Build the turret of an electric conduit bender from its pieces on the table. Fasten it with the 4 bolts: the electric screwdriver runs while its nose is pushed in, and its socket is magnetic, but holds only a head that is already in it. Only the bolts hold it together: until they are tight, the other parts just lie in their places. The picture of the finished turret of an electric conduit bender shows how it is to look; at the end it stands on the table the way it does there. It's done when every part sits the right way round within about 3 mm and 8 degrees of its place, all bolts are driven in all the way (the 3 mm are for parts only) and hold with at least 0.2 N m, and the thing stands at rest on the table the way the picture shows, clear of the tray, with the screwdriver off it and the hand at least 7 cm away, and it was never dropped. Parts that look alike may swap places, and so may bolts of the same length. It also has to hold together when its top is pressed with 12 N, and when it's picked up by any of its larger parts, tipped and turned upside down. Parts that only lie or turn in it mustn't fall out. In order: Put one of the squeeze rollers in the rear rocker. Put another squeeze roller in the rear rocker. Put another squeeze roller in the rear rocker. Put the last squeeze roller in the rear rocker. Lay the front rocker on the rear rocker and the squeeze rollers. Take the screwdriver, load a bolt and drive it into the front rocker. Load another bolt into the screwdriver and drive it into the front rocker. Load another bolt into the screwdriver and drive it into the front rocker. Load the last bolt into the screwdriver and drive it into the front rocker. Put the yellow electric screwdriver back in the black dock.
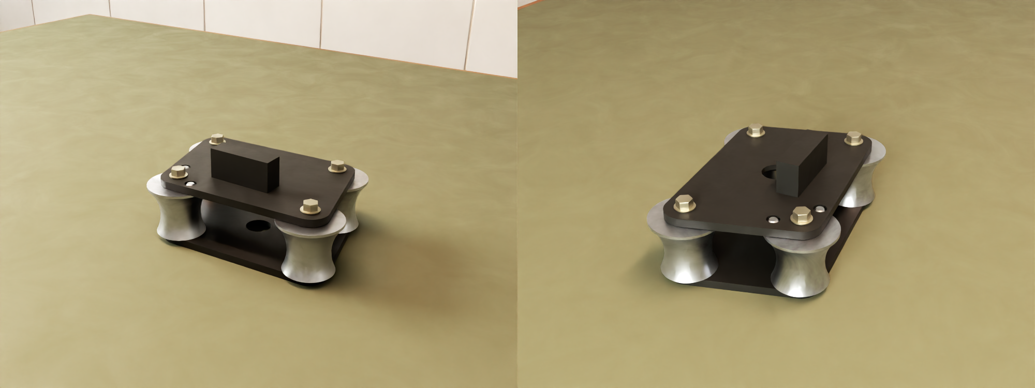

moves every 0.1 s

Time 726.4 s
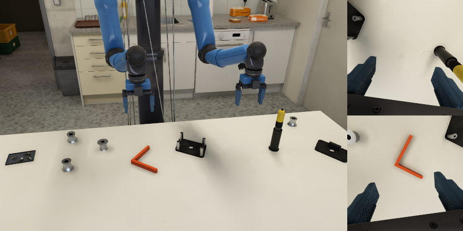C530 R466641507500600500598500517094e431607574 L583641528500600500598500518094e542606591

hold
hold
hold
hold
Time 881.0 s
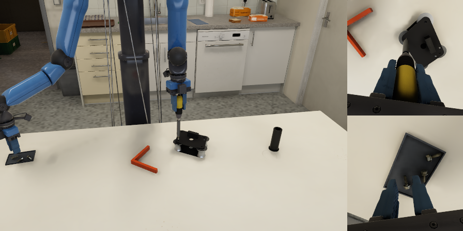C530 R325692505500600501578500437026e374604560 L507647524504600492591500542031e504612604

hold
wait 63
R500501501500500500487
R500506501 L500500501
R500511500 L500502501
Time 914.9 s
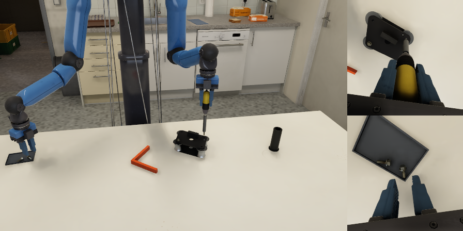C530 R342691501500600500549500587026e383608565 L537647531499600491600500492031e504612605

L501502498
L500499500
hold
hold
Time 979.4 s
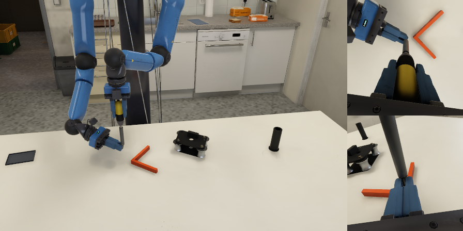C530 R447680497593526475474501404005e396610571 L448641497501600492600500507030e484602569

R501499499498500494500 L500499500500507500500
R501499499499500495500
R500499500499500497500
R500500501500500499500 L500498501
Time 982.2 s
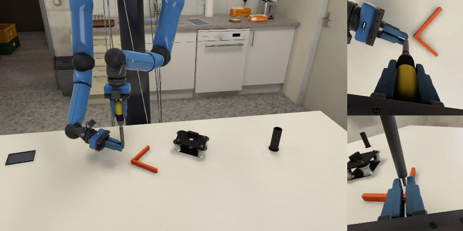C530 R448680497595518474474501404017e396609565 L448641497500600492600500501030e484602569

hold
hold
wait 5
R498499501
R492498503
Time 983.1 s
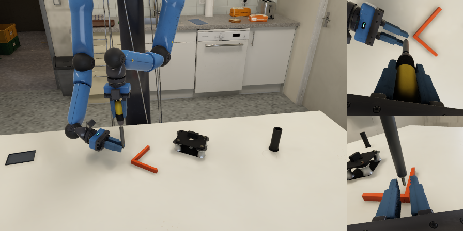C530 R447680497595519474474501404020e396609565 L448641497501600492600499501030e484602569

R485495503
R480490501
R479485497500500500540 L502499502
R487480490 L510499506
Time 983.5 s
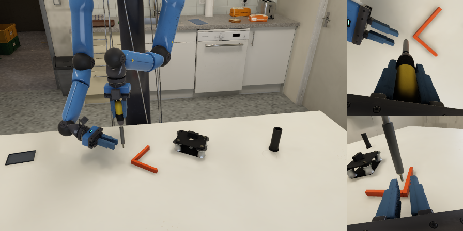C530 R439675497595519474474501404020e394610570 L448641497501600492600499501030e484602569

R495478485 L520500511500499500500
R499482487 L530501517500498501500
R500488492 L537501522499497501500
L541501526499497500500
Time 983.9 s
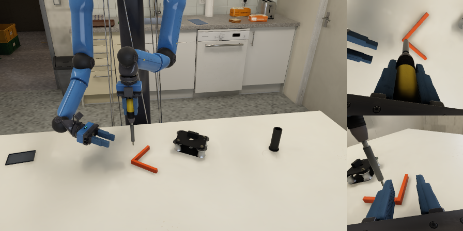C530 R438668491595519474474501404045e394610570 L460642504500600491600501504030e492607578

R500498500 L542501528500497500500
L542500528500497500500
L542499528500497499500
L541499529500497499500
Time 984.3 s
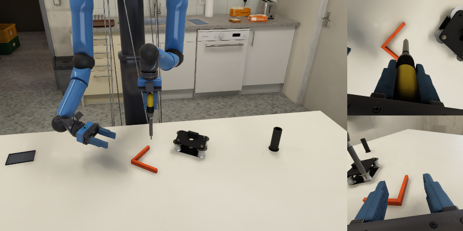C530 R438667491595519474474501404060e394610570 L479642517500600491600501509030e500611594

L540499530499497500500
L540499531499497500500
L540498531500497499500
L540497531500497499500
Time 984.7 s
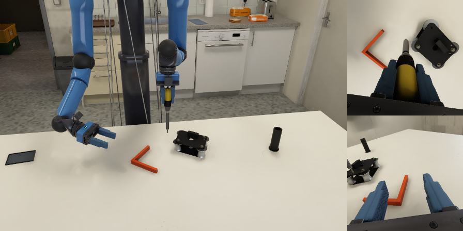C530 R438667491595519474474501404060e394610570 L497641531500599490599501513030e504611611

L537499530499497499500
L532505525500497499500
L524511517502498499500
L512514507502499500500
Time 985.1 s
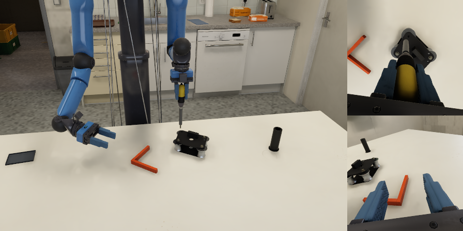C530 R438667492595519474474501404060e394610570 L511644542501599490599501517030e502610623

L504514500502500500500
L501508498
hold
hold
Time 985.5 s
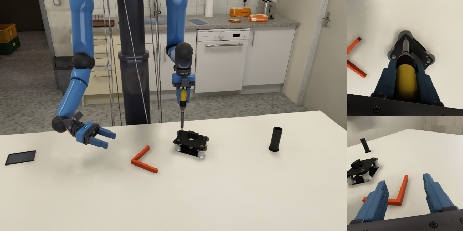C530 R438668491595519474474501404060e394610570 L512648542501600492599500517030e502610623

hold
hold
hold
hold
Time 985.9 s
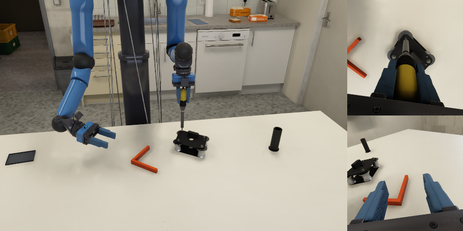C530 R438667491595519474474501404060e394610570 L512648542501600492599501517030e502610623

hold
hold
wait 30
L499500501
L499501501
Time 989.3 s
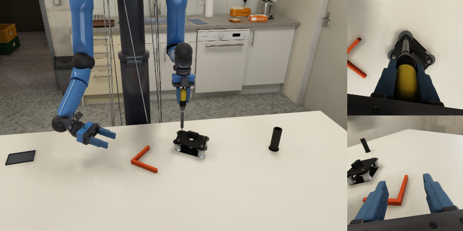C530 R438667491595519474474501404060e394610570 L511648542501600492599501517030e502610623

L500502501
L500503500
L500503500
L500502500
hold
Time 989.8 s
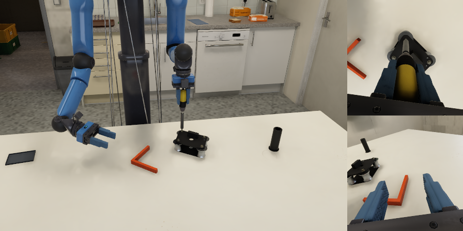C530 R438667492595519474474501404060e394610570 L511649542501600492599500517030e502610623

hold
hold
hold
hold
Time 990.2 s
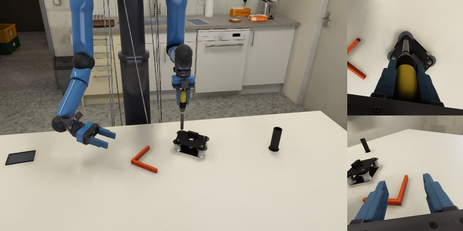C530 R438667491595519474474501404060e394610570 L512650542501600492599501517030e502610624

hold
hold
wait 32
L500497501
L500495501
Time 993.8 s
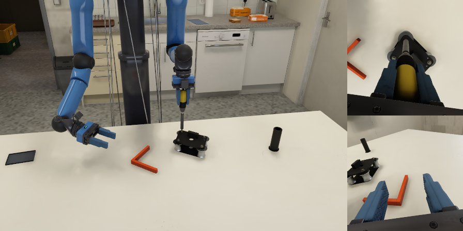C530 R438667491595519474474501404060e394610570 L512649542501600492599501517030e502610624

hold
hold
L499501500
L499502500
